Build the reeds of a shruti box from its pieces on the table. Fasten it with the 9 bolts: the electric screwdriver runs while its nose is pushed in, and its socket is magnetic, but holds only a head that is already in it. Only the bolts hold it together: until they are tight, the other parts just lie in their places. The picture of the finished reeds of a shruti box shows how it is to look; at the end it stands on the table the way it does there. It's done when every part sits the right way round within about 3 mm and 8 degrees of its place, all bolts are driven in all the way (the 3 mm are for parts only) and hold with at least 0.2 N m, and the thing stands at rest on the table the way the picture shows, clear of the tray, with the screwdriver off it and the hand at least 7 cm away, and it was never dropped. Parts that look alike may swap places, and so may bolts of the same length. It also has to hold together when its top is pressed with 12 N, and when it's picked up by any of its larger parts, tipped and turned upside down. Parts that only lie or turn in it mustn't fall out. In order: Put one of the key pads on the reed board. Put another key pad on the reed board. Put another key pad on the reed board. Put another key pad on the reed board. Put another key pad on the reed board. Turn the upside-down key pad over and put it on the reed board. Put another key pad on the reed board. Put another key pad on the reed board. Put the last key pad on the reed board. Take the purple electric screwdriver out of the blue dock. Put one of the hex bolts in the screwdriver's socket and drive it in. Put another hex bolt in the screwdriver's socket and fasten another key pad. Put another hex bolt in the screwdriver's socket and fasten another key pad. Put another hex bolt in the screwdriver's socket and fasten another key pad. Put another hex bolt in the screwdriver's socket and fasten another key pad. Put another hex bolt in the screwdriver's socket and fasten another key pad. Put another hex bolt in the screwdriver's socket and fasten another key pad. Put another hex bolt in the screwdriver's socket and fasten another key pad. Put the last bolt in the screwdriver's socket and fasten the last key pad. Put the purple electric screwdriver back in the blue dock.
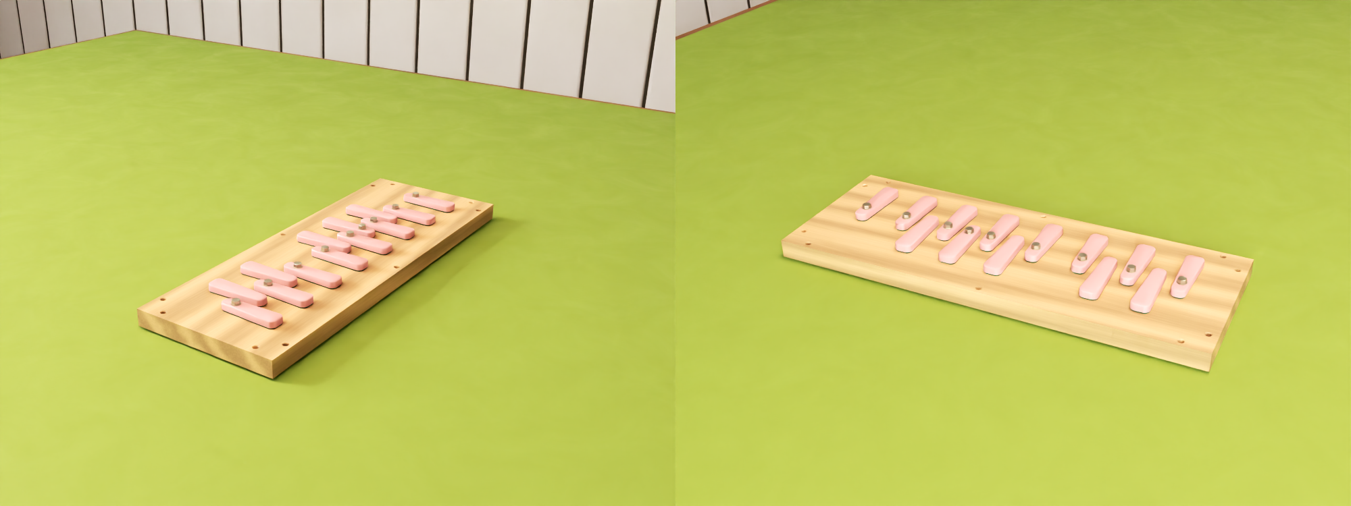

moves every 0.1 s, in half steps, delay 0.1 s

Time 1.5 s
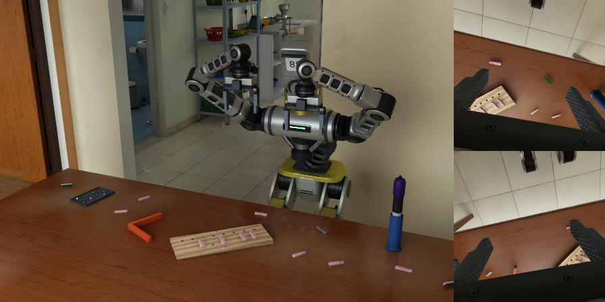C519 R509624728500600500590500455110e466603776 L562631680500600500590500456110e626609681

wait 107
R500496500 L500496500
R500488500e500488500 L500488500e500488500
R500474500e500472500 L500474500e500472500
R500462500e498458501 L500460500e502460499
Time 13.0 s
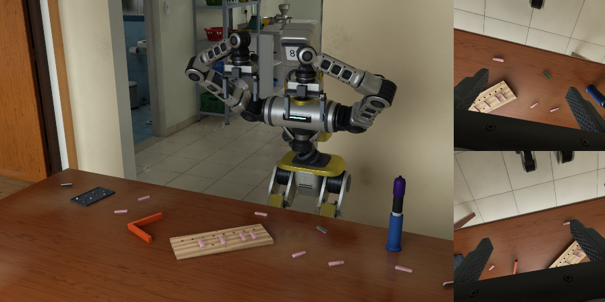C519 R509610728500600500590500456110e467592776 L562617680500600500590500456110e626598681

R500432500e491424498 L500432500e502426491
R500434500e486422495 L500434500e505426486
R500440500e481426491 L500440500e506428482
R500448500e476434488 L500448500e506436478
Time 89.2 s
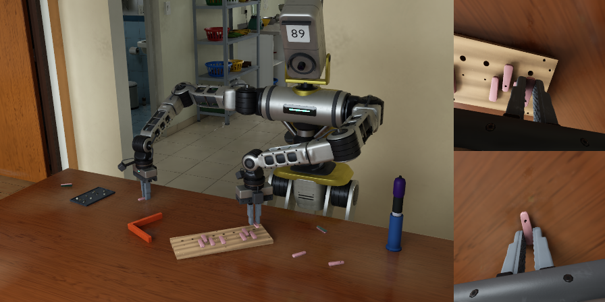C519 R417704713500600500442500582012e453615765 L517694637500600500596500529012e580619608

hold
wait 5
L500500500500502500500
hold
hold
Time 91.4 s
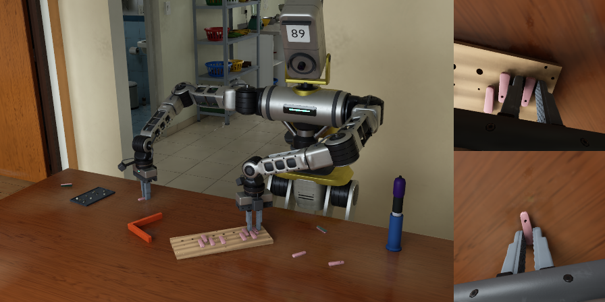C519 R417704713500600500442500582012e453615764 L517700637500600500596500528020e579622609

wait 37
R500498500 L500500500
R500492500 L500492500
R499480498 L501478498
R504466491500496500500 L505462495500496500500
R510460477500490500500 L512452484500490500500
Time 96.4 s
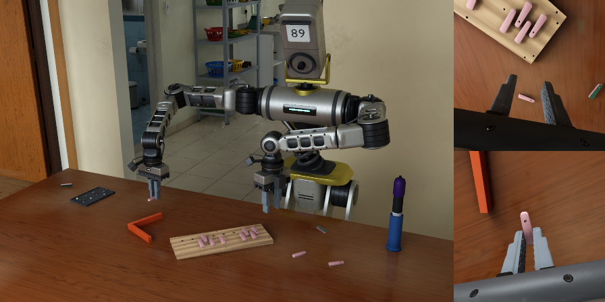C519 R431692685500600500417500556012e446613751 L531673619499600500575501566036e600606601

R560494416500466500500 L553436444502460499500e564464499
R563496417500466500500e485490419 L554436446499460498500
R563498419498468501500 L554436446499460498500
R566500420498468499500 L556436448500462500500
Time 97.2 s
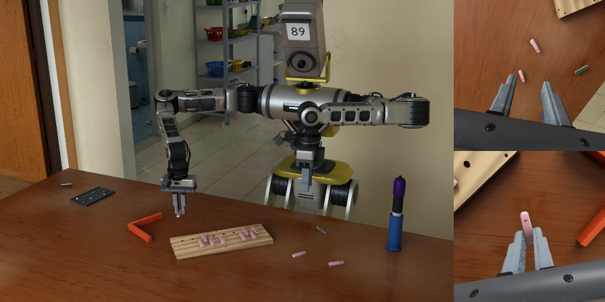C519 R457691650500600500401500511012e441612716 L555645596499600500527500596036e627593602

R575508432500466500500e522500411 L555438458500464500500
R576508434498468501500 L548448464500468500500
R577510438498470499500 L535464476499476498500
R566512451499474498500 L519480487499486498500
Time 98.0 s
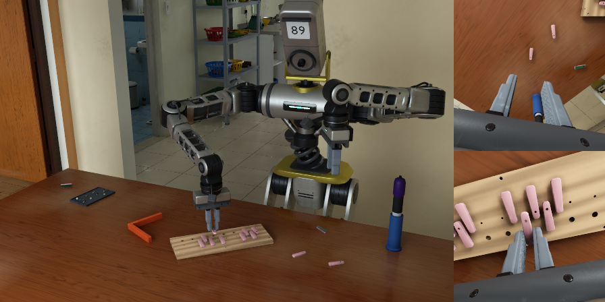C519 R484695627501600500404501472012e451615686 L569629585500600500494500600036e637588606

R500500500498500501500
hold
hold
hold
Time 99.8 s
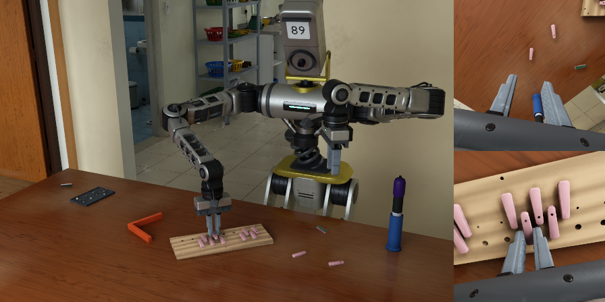C519 R484699627501600500405500469012e451617686 L569629585500600500494500600036e637588606

R500506500
R500502500
R500502500500500500507
hold
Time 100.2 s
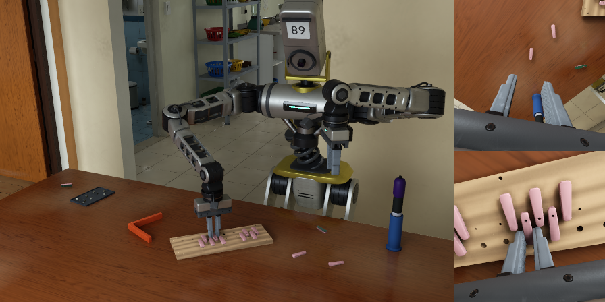C519 R484700627500600500405500469012e451618686 L569629585500600500494500600036e637588606

hold
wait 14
R498498501
R498492501
R498480501500500500517
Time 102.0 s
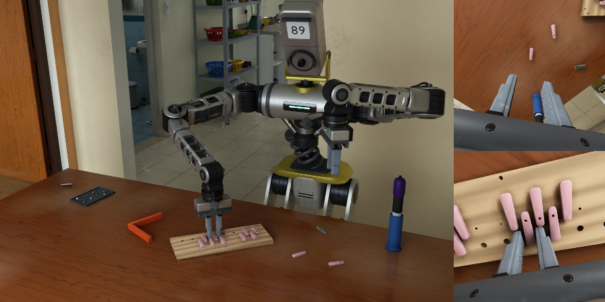C519 R484700628500600500405500469019e451618686 L569629585500600500494500600036e637588606

R495464503500498500500
R484454510500494500500
R466448521500488500500
R451446534500484500500
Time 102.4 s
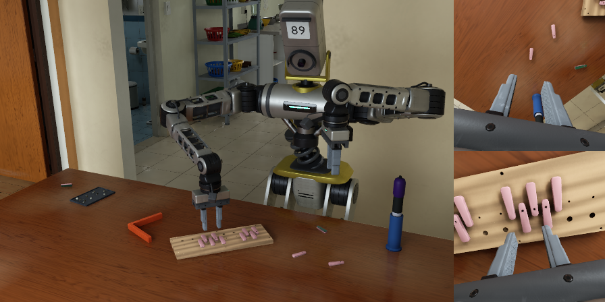C519 R482692629500600500406500466036e449615688 L569629585500600500494500600036e637588606

R441444541500480500500
R438446546502478499500
R438448546502478501500
R448456539502482501500
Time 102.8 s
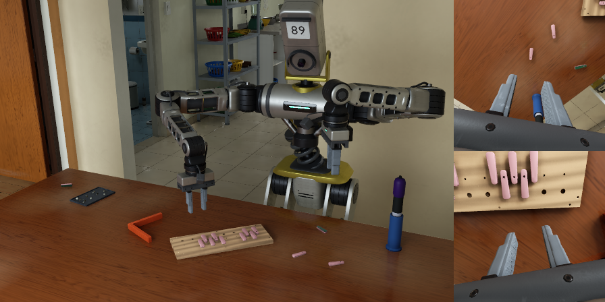C519 R469681638500600500412500452036e444609701 L569629585500600500494500600036e637588606

R462468529500488500500
R477482516500492500500
R489492507
hold
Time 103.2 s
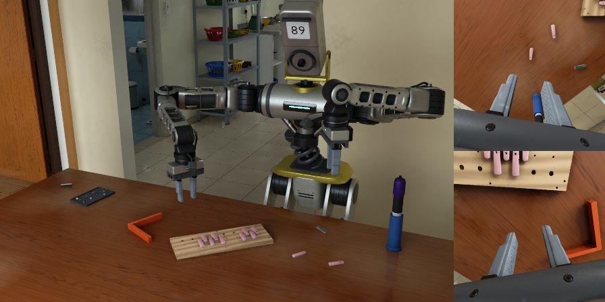C519 R462674643500600500417500445036e441607711 L569629585500600500494500600036e637588606

hold
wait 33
B499500501
R502500499 L504500499 B493500504
R506500492500498500500 L510500499500498500500 B482500511
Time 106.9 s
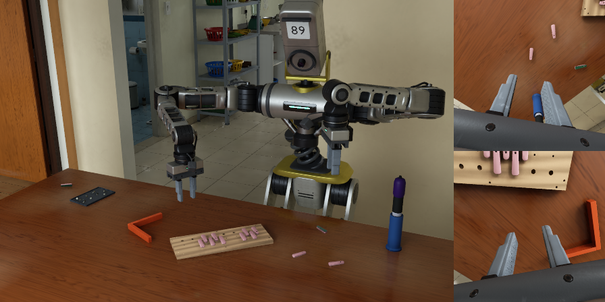C519 R462674643500600500417500445036e442607711 L569629585500600500494500600036e637588606

R513498486500496500500e505492480 L519498503500496500500 B468499519
R518496481500494500500 L528498503500494500500 B456499526
R517496479500494500500 L532498504500492500500 B447499532
R517498479498494501500 L530496502 B440498536
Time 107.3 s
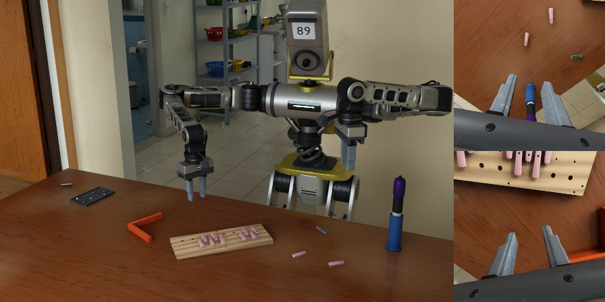C519 R473675646500600501421501439036e448606712 L583630596500600500486500599036e649589621

R516500483498494501500 L523498502500496500500 B436498538
R510500491 L514498505500496500500e514496507 B436498538
R505500497 L505500503 B439498537
R498502501 L498502499500500500500 B445498534
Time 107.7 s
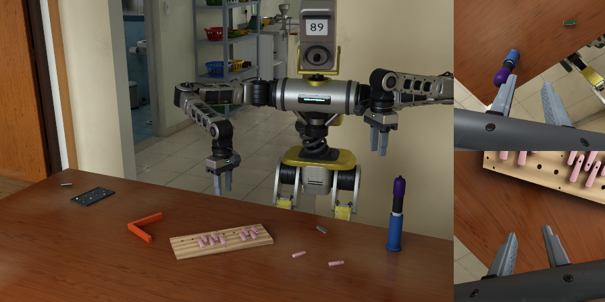C519 R494674657500600500431500428036e460605719 L612629624500600500472500596036e673590657

R493502504500502500500 L491502496500502500500 B453498529
R486500508500504500500 L484500494500504500500 B463499522
R481502513502504499500 L477500492500504500500 B475500515
R477502516502506499500 L473502491500506500500 B489500507
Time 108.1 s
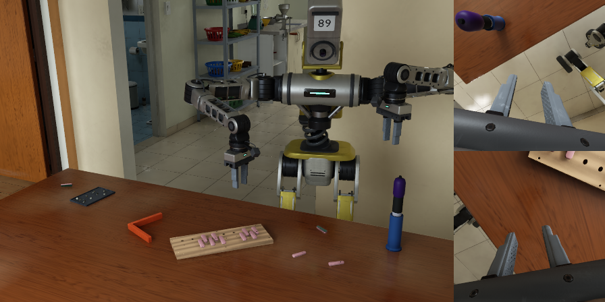C519 R507674672500600500437500422036e468605732 L626629648500600500464500593036e685589687

R477502516500506500500 L470502489502508499500 B498500499
R476502519500508500500 L466502488502508499500 B502500492
R477500521500508500500 L469500492500506500500 B501500485
R479498520500506500500 L474500495498506501500 B500500479
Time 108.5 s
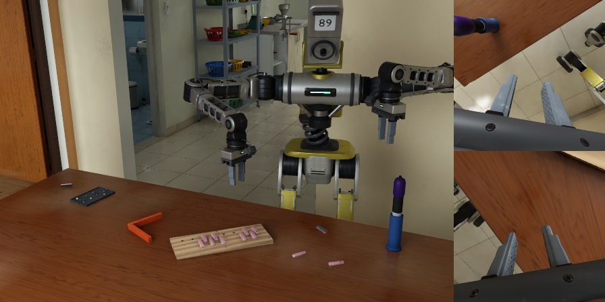C519 R503675677500600500433500425036e466605737 L621629647500600501469499595036e681588685

R480500520500506500500 L474500495500506500500 B499500473
R482500519500506500500 L474500497500506500500 B499500466
R482500519500506500500 L474500497500506500500 B499500460
R483500521500506500500 L475500498500506500500 B500500454
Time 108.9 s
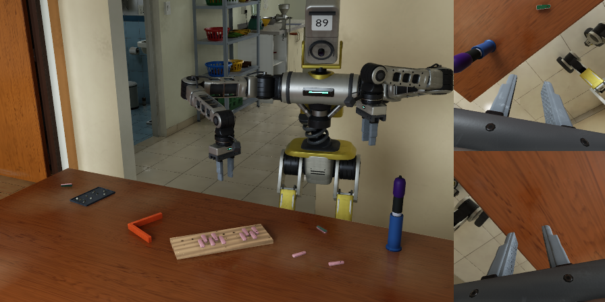C519 R492674688500600500425500434036e462606753 L605629645500600501481499598036e669588676

R485500521500506500500 L475500498500506500500 B500500449
R487500520 L477500498500506500500 B500500444
R489500520500504500500 L478500502 B500500439
R491500519500506500500 L480500503498504501500 B500500434
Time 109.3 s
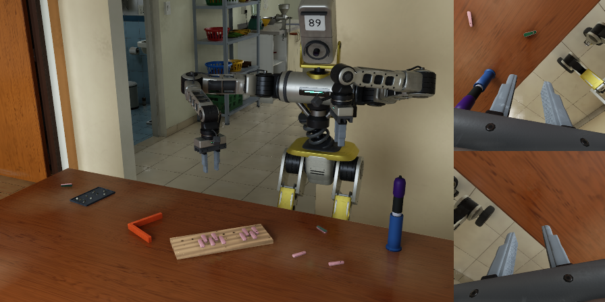C519 R478674709500600500414500450036e460606777 L581629644500600501500499600036e650587664

R492500517 L480500503498504501500 B500500430
R494500516500504500500 L482500503500504500500 B500500427
R494500516500504500500 L485500504500504500500 B500500423
R496500516500504500500 L487500506500504500500 B500500420
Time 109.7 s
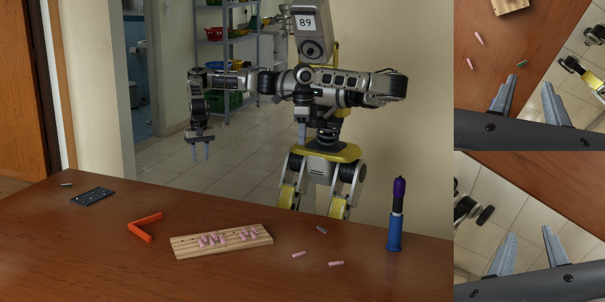C519 R467674737500600500404500472036e466607808 L552629650500600500523500597036e623587654

R497500513 L487498506 B500500418
R499500511502502499500 L489500505500502500500 B500500416
R500500508502502499500 L493500504500502500500 B500500415
R500500508500502500500 L495500503 B500500414
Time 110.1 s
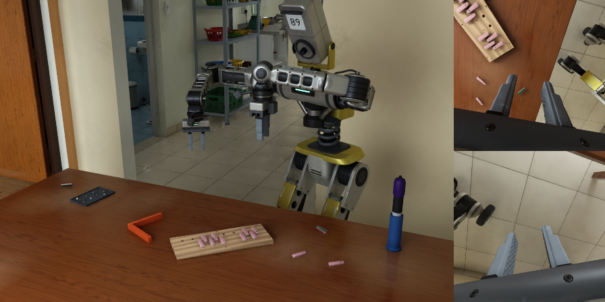C519 R464674775500600500400500501036e485607847 L519629667501600500551499586036e584587651

L497500503500502500500 B500500414
R501500504 L499500502 B500500414
B500500414
R500500500 B500500415
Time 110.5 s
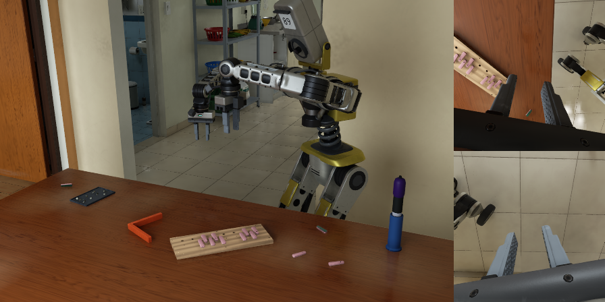C519 R470674808500600500404500527036e510607872 L494629689501600500572499569036e554587657

R499500496 L501500498 B500500417
R498500494 L505500495501498502500 B500500420
R497500490500498500500 L506500492 B500500423
R495500491 L506500490500498500500 B500500426
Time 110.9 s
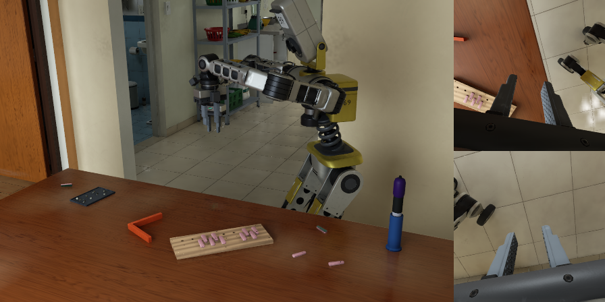C519 R481674833500600500412500547036e529607884 L480629711501600500585499553036e534587665

R493500489500498500500 L503500489500498500500 B500500429
R491500490500498500500 L503500489500496500500 B500500433
R491500488500496500500 L505500486 B500500438
R491500488500496500500 L506500484500496500500 B500500442
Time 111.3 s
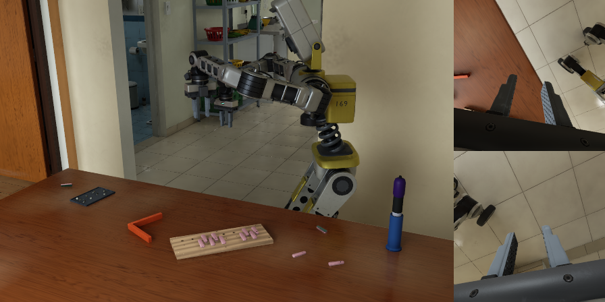C519 R495674852500600500423500564036e553607894 L471629733500600500593500536036e515587677

R488500487500496500500 L506500482500496500500 B500500447
R486500485500496500500 L505500480500496500500e510494483 B500500453
R483500484500494500500 L504500478500494500500 B500500459
R483500484500494500500 L504500476500494500500 B500500465
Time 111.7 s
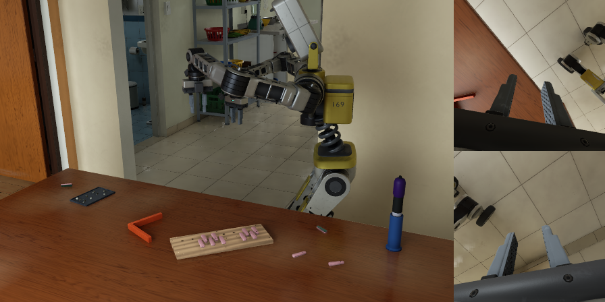C519 R507674864500600499432500573036e570607897 L467629749500600500597500523036e503587687

R481500484500494500500 L502500477500494500500 B500500471
R481500484500494500500 L502500477500494500500 B500500477
R481500484500494500500 L503500474500494500500 B500500484
R479500483500494500500 L503500472500494500500 B500500491
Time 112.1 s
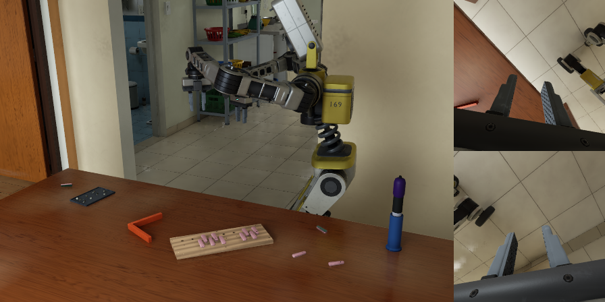C519 R512675868500600499435500576036e576606898 L467629755500600500598500518036e497587691

R478498481500494500500 L503500472500494500500
R479498483500494500500 L503500472500494500500 B502500504
R479500483500494500500 L505500474500494500500 B505500512
R476500480500494500500 L503500472500494500500 B509500520
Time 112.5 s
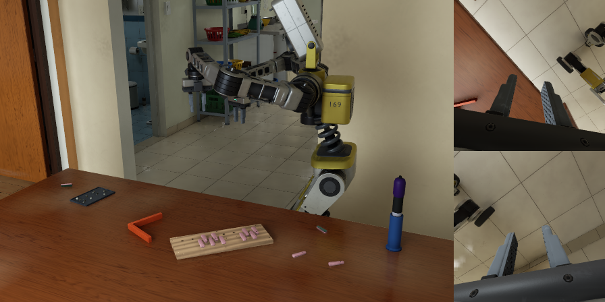C519 R509674866500600499433500574036e572606896 L467629751500600500598500522036e498588687

R475500478502494499500 L504500470500494500500 B512500528
R477500477502492499500 L506500469500492500500 B516500535
R480502479500492500500 L507500471500492500500 B518501541
R480502480500494500500 L507502473499494498500 B521501548
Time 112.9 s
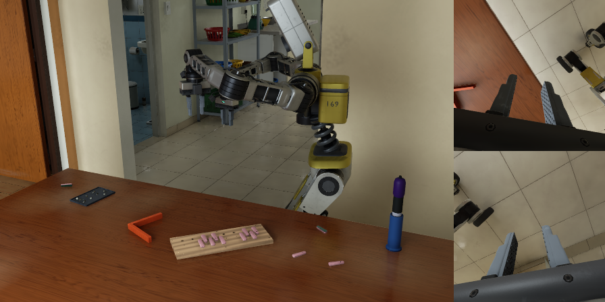C519 R489674854500600500422500563036e544606892 L465629734500600500593500536036e505589673

R482500478500494500500 L507502473499494498500 B524501555
R484498477500494500500 L510500475500494500500 B527501560
R486500479500494500500 L511500478500494500500 B528502565
R489500480500494500500 L511500480500494500500 B530502570
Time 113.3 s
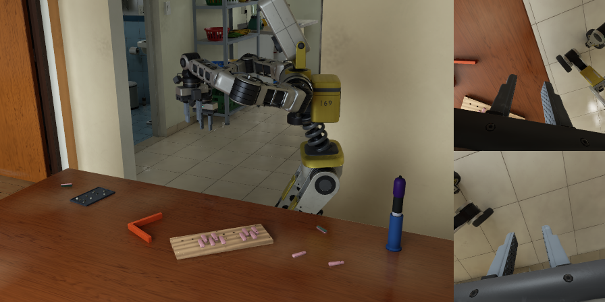C519 R466674836501600500412500548036e518606884 L465629714500600500585500552036e512590662

R491500482 L510500483500496500500 B532502575
R491500484500496500500 L508500485500496500500 B534503578
R494500485 L510500489 B535503580
R496498486500496500500 L510500491500498500500 B536503582
